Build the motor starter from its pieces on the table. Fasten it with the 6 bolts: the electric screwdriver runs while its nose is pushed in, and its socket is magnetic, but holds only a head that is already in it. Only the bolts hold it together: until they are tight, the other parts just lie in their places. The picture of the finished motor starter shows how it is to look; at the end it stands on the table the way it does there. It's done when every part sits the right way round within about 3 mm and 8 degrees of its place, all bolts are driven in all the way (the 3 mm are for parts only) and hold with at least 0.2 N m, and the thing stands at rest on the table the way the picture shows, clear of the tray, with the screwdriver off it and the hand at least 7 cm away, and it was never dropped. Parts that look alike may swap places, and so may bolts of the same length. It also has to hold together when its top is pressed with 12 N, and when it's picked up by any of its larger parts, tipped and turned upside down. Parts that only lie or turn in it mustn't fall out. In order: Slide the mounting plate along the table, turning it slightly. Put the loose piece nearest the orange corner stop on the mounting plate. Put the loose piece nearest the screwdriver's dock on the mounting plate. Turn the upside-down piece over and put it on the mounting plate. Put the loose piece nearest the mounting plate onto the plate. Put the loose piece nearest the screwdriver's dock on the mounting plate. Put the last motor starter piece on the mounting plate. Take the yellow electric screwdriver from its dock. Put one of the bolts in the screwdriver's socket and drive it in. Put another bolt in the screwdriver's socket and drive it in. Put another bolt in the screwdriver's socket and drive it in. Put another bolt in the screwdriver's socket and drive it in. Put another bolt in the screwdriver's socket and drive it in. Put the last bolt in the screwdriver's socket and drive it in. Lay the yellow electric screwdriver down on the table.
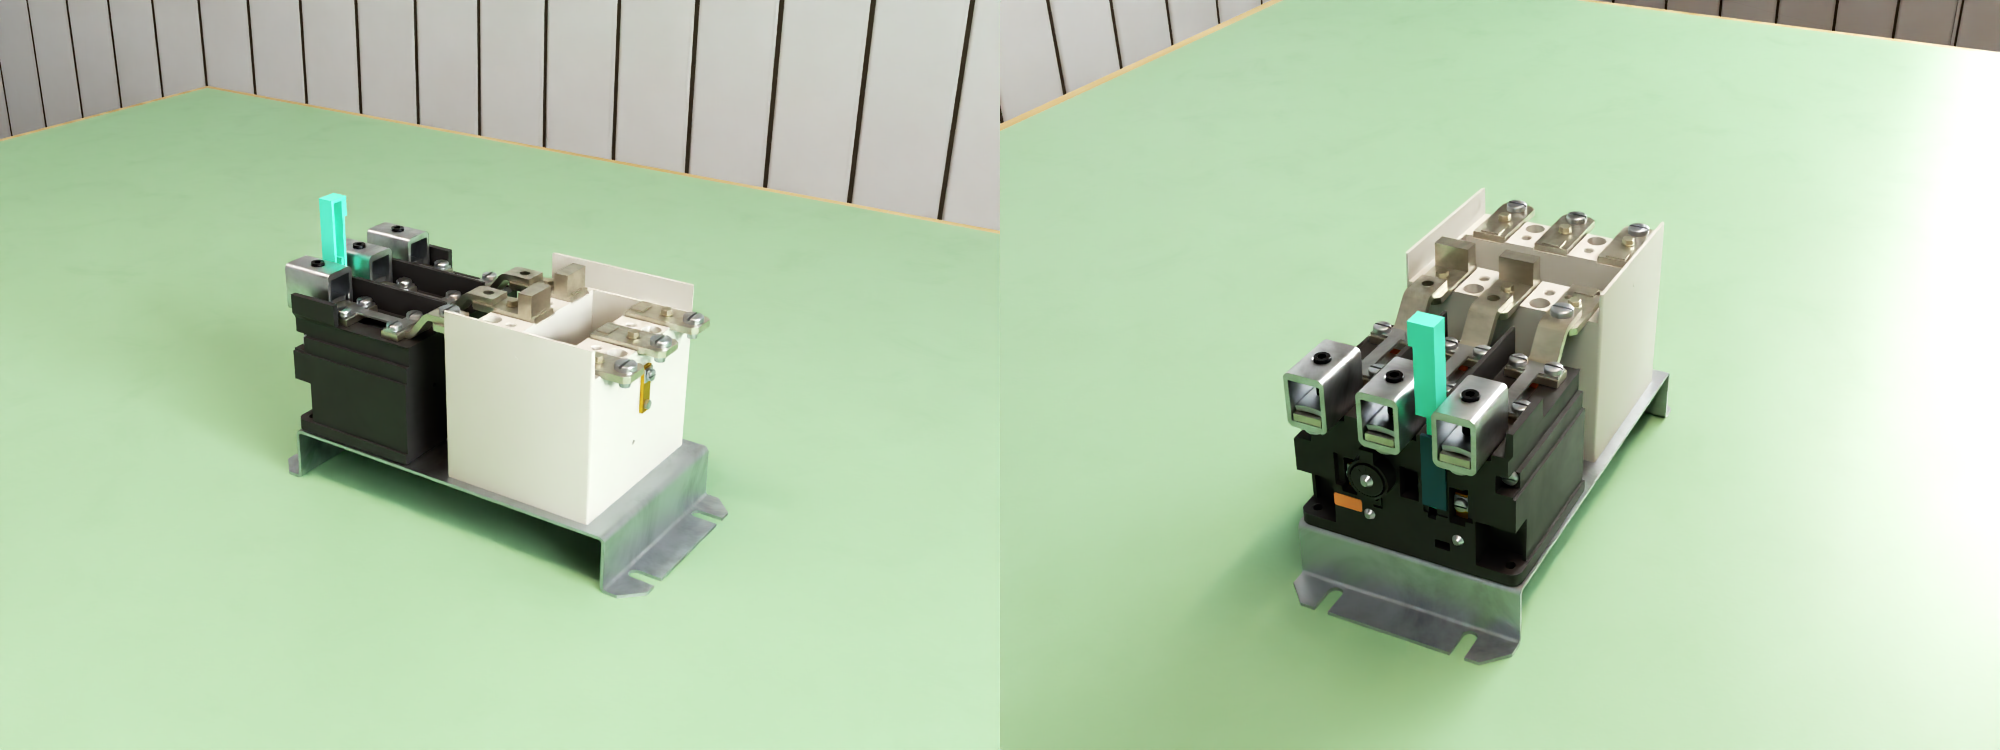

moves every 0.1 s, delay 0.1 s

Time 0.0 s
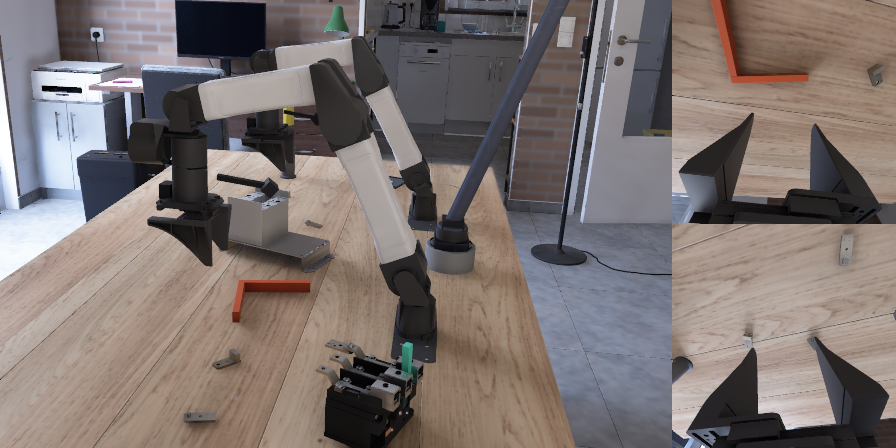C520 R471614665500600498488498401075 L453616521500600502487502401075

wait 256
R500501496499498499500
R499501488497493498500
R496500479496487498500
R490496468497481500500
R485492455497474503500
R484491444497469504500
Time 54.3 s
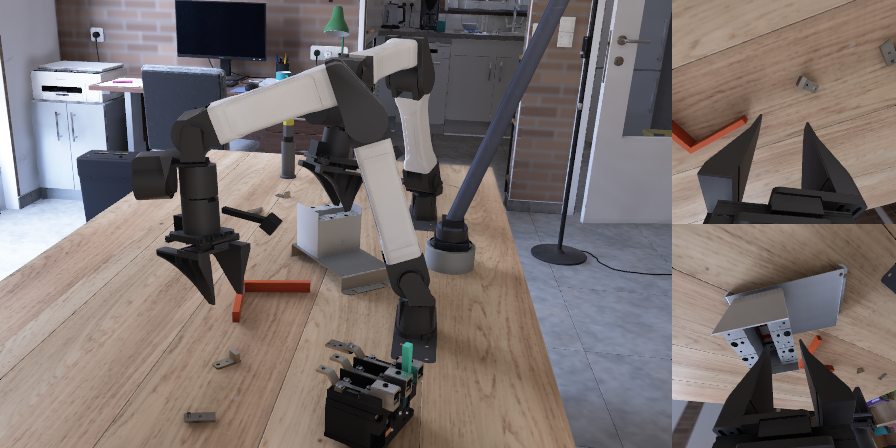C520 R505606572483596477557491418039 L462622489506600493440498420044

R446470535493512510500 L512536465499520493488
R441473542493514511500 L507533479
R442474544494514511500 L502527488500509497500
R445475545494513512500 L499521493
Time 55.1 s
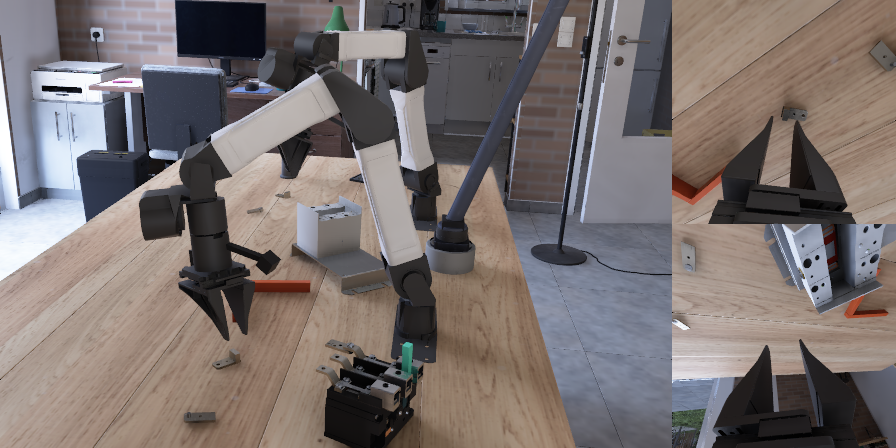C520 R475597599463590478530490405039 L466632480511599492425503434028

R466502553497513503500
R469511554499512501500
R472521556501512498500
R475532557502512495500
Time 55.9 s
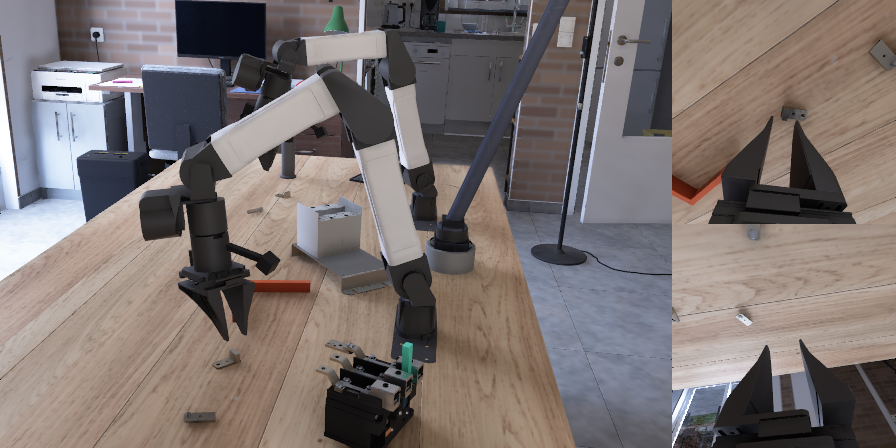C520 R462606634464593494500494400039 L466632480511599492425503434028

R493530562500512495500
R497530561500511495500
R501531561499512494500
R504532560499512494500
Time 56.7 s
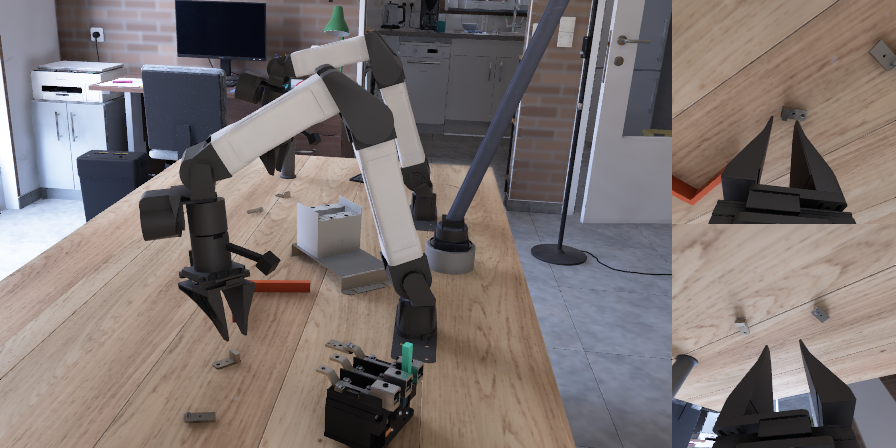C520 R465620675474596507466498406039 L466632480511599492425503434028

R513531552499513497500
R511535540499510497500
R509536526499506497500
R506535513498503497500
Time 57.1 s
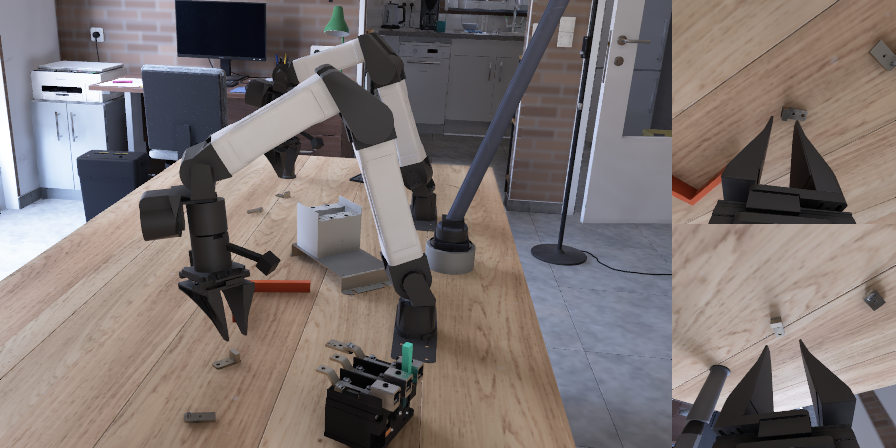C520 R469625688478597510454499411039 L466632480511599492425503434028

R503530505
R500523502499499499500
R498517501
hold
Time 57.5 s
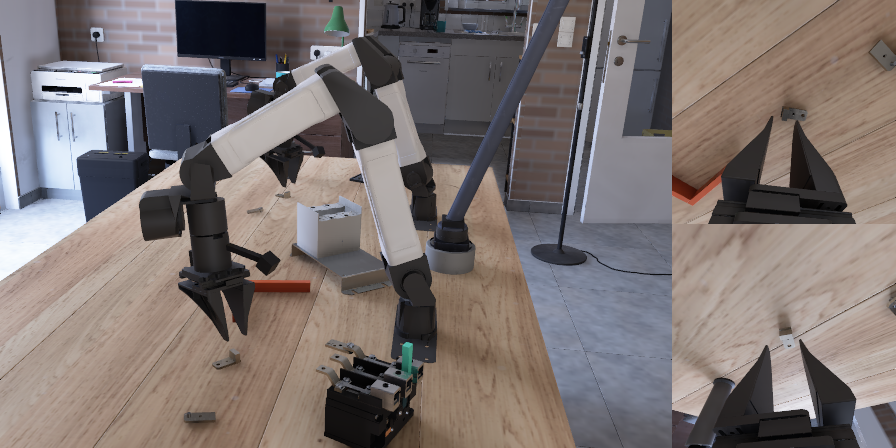C520 R471632690481598510452500412039 L466632480511599492425503434028

R497508501 L501506497
R496500499500499501500 L499501499499500500500
R496497498500499502500 L498498500500500501500
R496496498
hold
hold
hold
R496497500
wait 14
L498503499500500501503
L498512497501501500500
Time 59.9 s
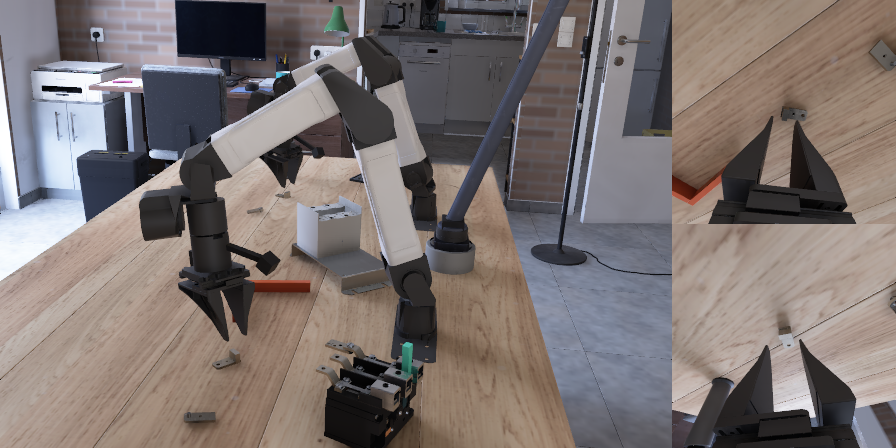C520 R470631690480597510453500412039 L466631480511599492425503434028

L498519497502501500494
L497523498
L499526499503500500500
L501527499
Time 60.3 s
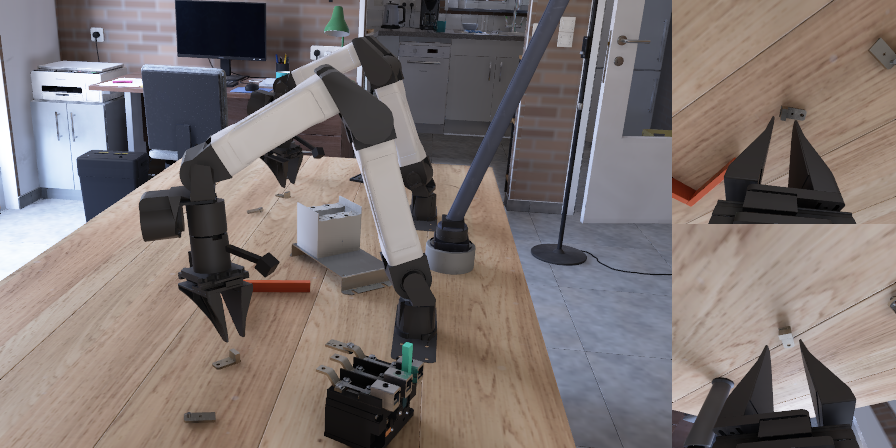C520 R470631690480597510453500412039 L466633480511599492425503434025

L502524499
L502521499
L502519499
L501516500
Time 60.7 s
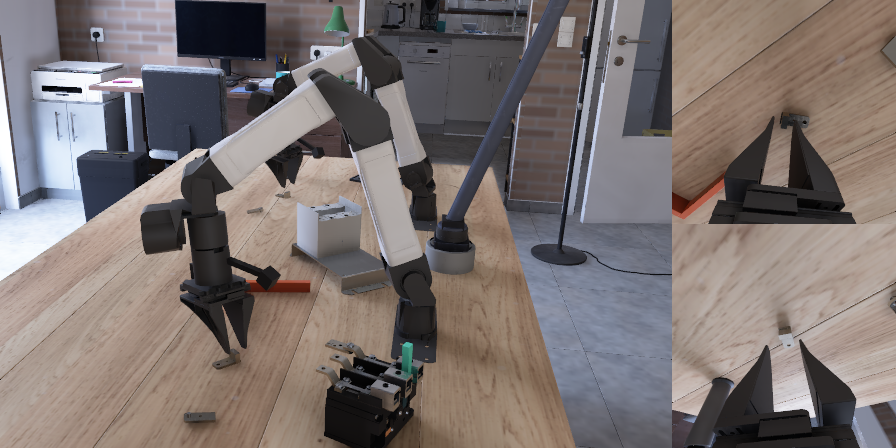C520 R470631690480597510453500412039 L466638479511599492425503434025

L501514500
L501513500503500499500
L500509500502500499500
L499503500501500500500
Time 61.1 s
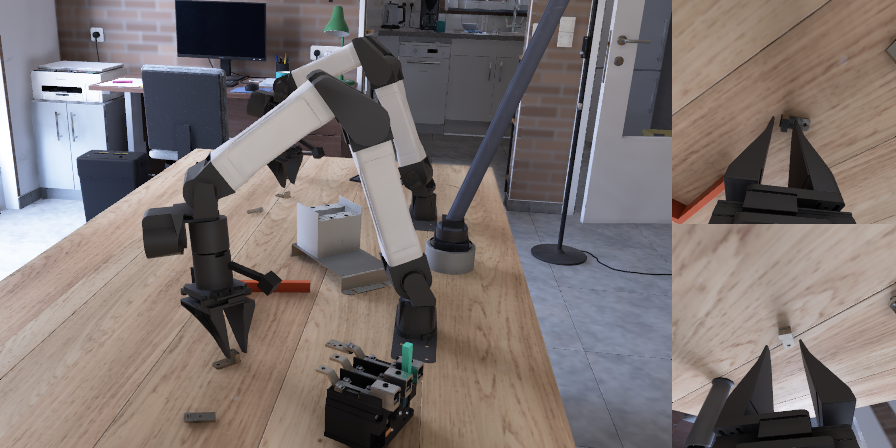C520 R470631690480597510453500412039 L466639479510599492425503434025

L498498500500500501500
L497497500
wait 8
L497498500500500501475
hold
hold
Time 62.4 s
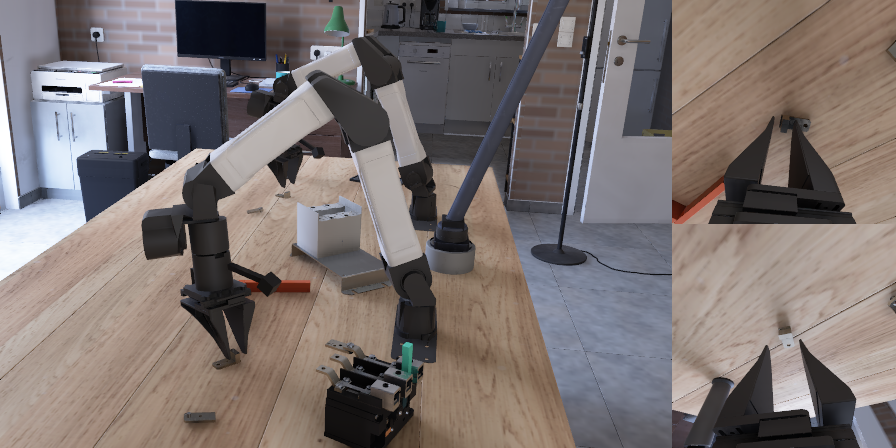C520 R470631690480597510453500412039 L466639479510599492425503434012

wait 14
L497496500
L497489500500500502500
L497481500
L500478500499500501500
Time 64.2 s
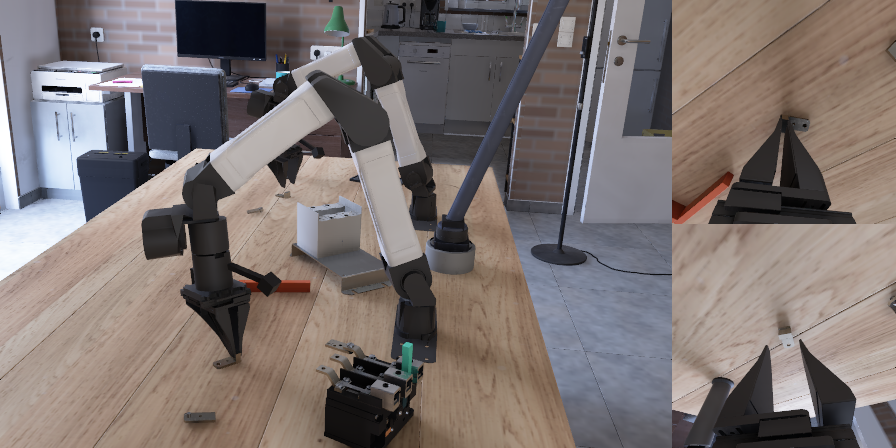C520 R470631690480597510453500412039 L466639479511599492425503434007

L502474502499499501500
L501468509501494503500
L500463518503488505500
L497460533503482506500
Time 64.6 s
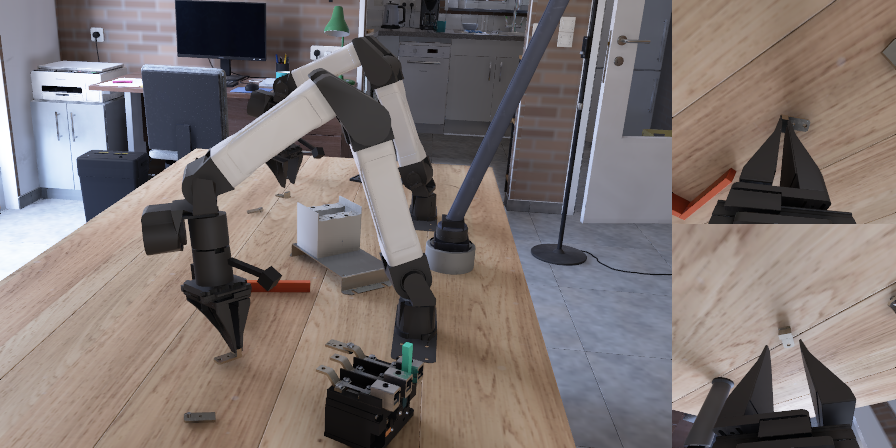C520 R470631690480597510453500412039 L467635480511599492426503433007

L495460550504476507500
L498463564504473507500
L503467572505469505500
L509469575506466504500
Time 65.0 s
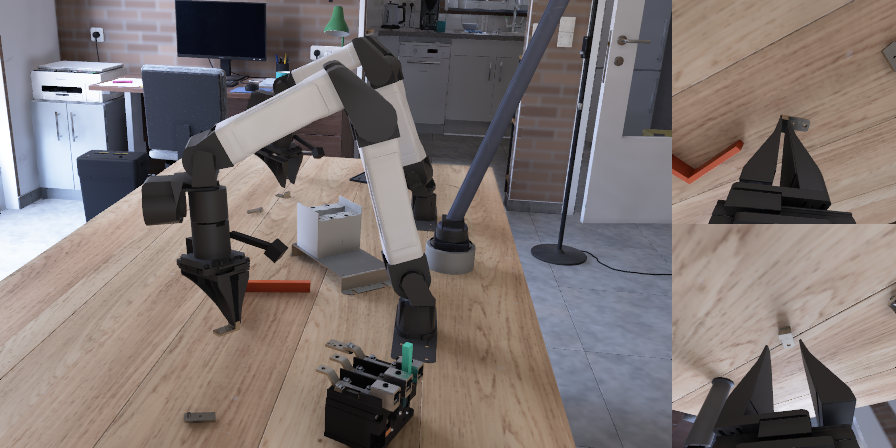C520 R470631690480597510453500412039 L465627491506600495437500422007

L512470575506464503500
L514470574507464502500
L516469574507464501500
L518468574507464500500
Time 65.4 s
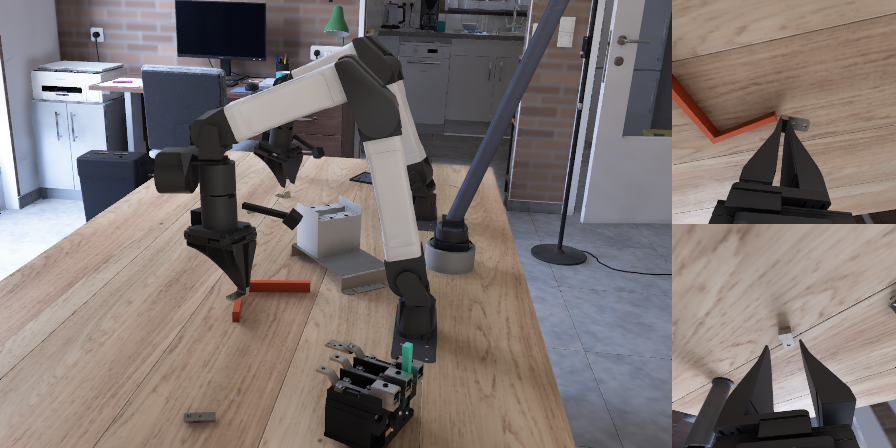C520 R470631690480597510453500412039 L467622511505600500459502409007

L521467573507464499500
L523466573507463497500
L526466571507463496500
L528465569507463495500
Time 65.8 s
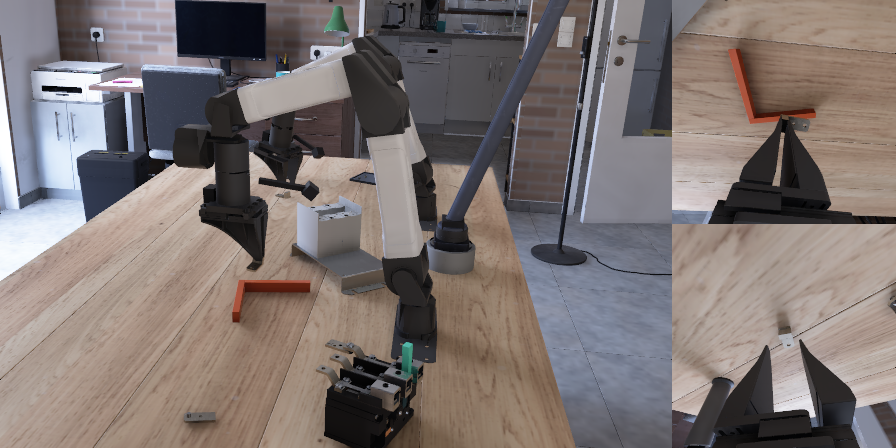C520 R470631690480597510453500412039 L472616531505600506485507401007

L531464567507463494500
L534463566506463492500
L536462564506463491500
L538462562505464490500
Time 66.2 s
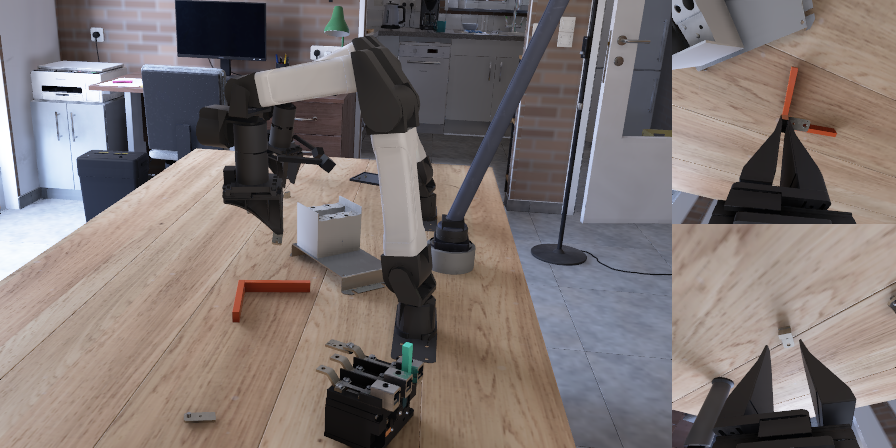C520 R470631690480597510453500412039 L479611547507599511510510401007

L540462559505465489500
L540462554504468490500
L538466549504472491500
L529486539501477490500
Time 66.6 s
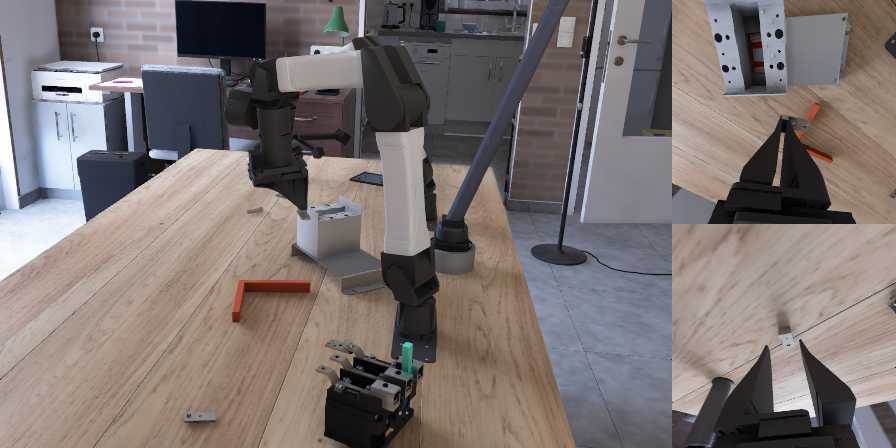C520 R470631690480597510453500412039 L490603565511598516539511409007

L518507528498483490500
L505518513496488492500
L498523501494492494500
L496524497
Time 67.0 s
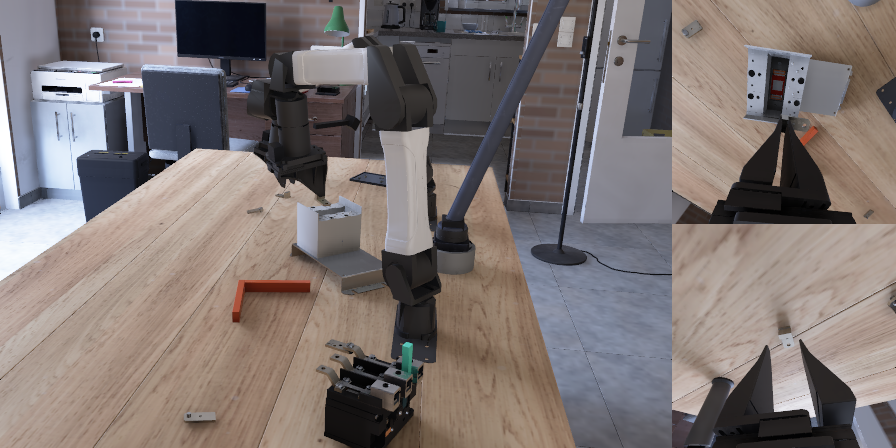C520 R470631690480597510453500412039 L495601572514597518552508415007

L495519496496497498500
L495513498
hold
L496503500
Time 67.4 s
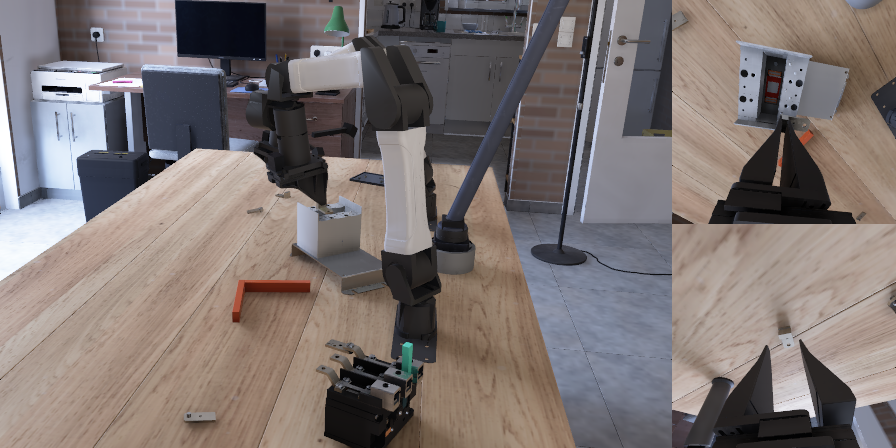C520 R470631690480597510453500412039 L496606571518597514554503416007

L498498502500498500500
L499497502501498500500
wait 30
L497500503502497500500
L496503506503496500500
L495506506504496499500
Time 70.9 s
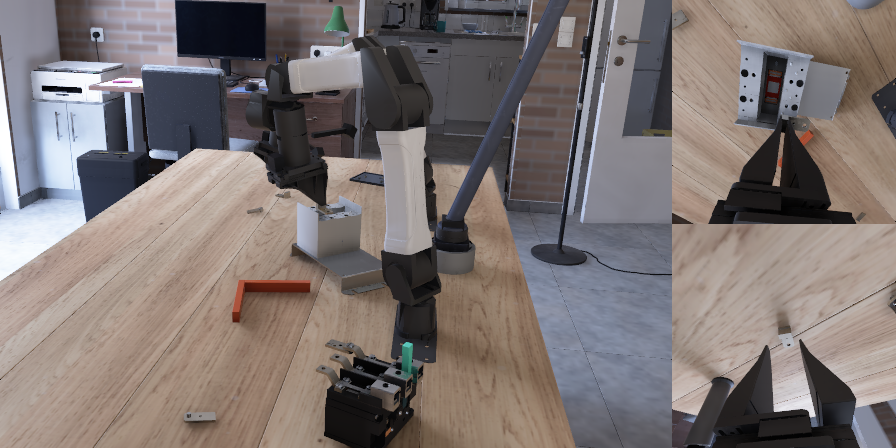C520 R470631690480597510453500412039 L496606572518597515555503416007

L496509505503496499500
L498510503
L499509501
L499507502502497499500
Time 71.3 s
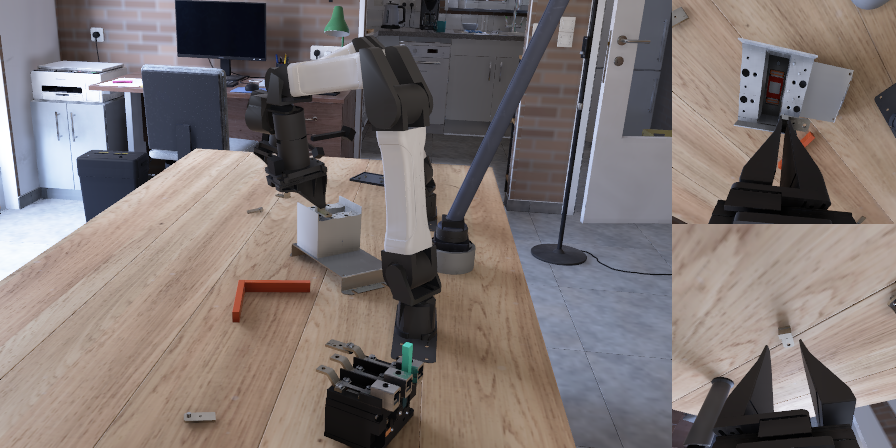C520 R470631690480597510453500412039 L495608572518597515556503417007

L498504502
L498501502502498500500
L498498501501499500500
hold
L498498501501500501500
hold
L498498501
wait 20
L497498500500499501500
L495500498498497502500
hold
L497499500499498502500
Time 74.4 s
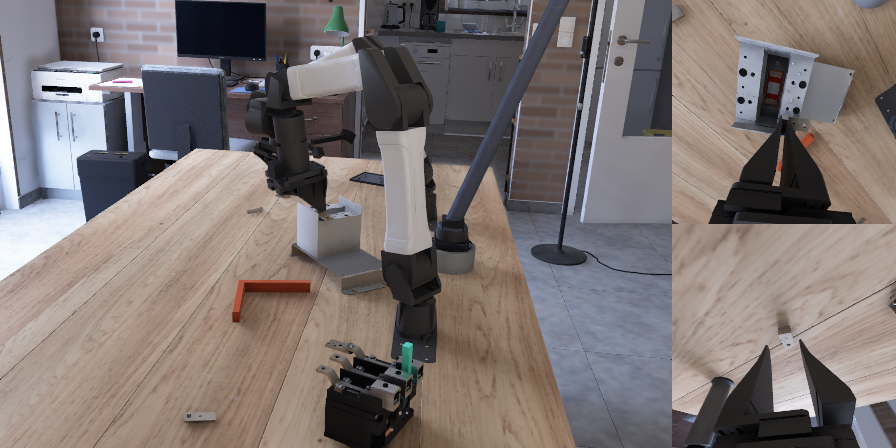C520 R470631690480597510453500412039 L495609572518597515556502417007

L499498501500499501500
L499498501501500501500
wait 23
L499502501499500500500
L499506501498500498500
L498510500497500498500
L497513499496500498500
hold
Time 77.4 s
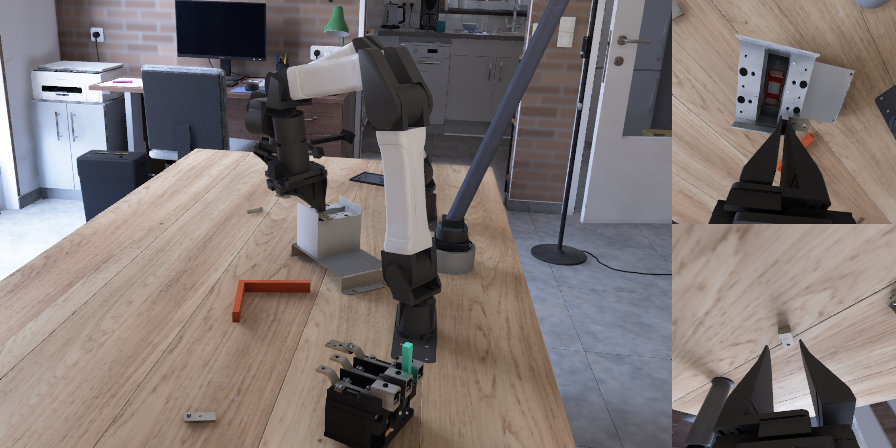C520 R470631690480597510453500412039 L496609572518597514556501417007

hold
L498505499498500500500
L498502500499500501500
L498501500
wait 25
L498499500500500501500
L499496501501500502514
hold
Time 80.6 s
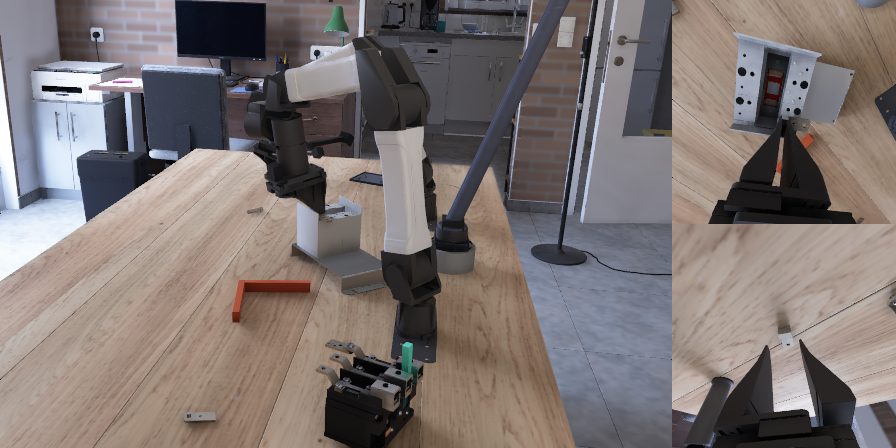C520 R470631690480597510453500412039 L496610572519597513556500417007

hold
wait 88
R497500499500500501503
R496509498498499501500
R495518497497498500496
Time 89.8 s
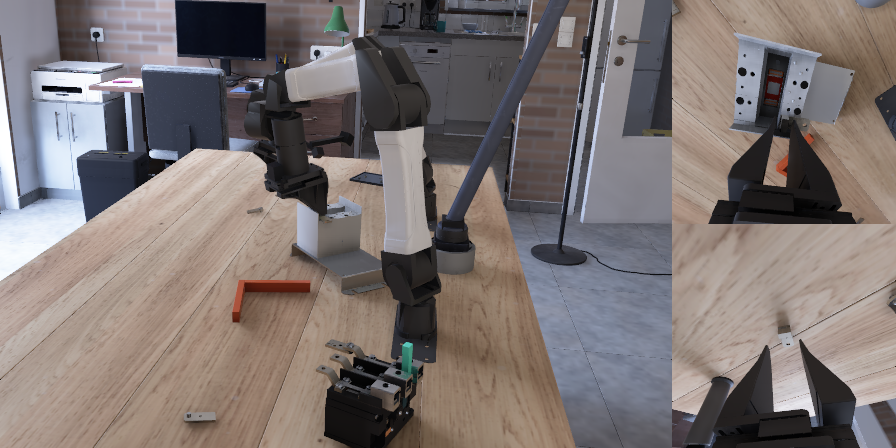C520 R470631690480597510453500412039 L496610572519597513556501417021

R495521498
R495523498498497500500
R498525497
R500525496498498500500
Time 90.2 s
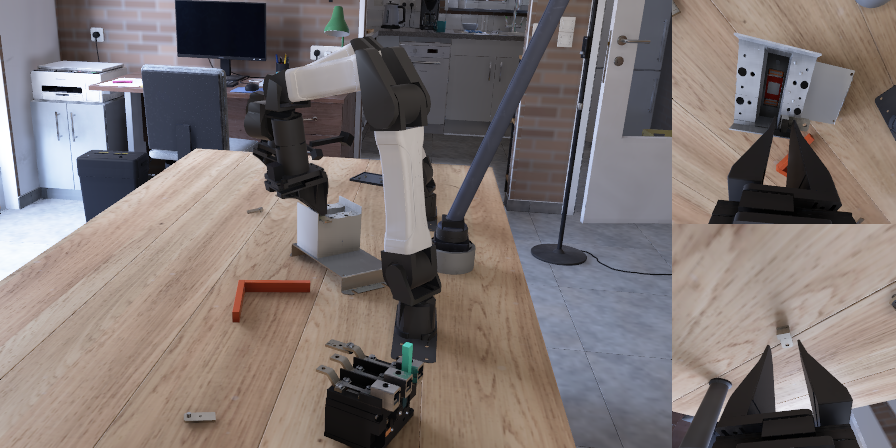C520 R469634690480597510453499412035 L496610572519597513556501417021

R499523496497498500500
R498521497
R497518497497498500500
R498515497
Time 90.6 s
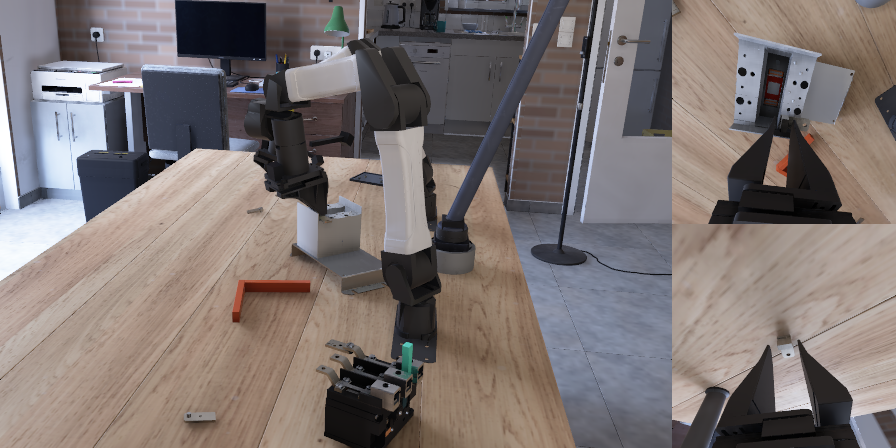C520 R470637690480598509453499412035 L496610572519597513556501417021

hold
R499511497
R499504498499499500500
R498497500501500501500
R498496500
R498496501
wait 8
R498496501500500502465
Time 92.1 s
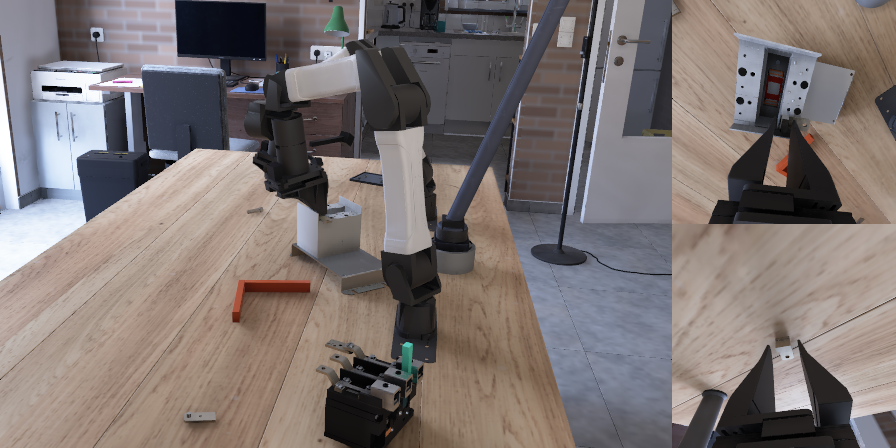C520 R469638690480597509453499411035 L496610572519597513556501417021

hold
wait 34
R498488500501500502500 L499493500502500502500
R498476500501500504500 L499489500503500504500
R500470499 L500484500504500505500
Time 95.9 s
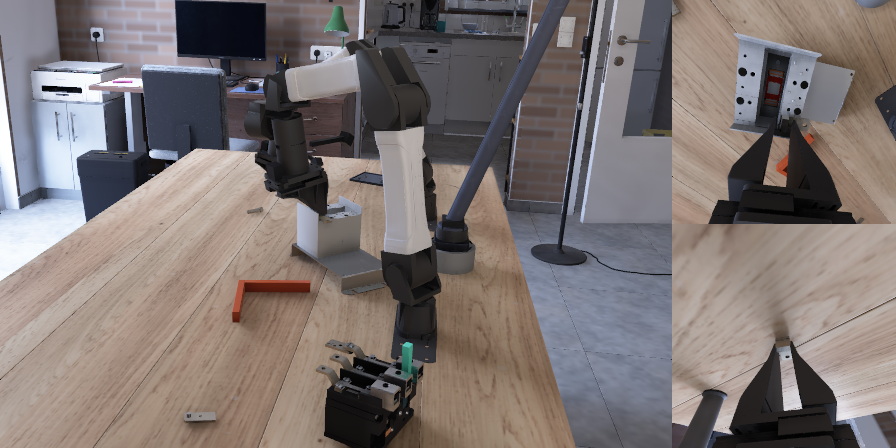C520 R469638690480597509453499412017 L496610572519597513556501417021

R502469499501500503500 L501481500505500506500
R501464495500497503500 L502479499506500507500
R497460490499492504500 L503479497
R492458478499484504500 L503477497505500505500
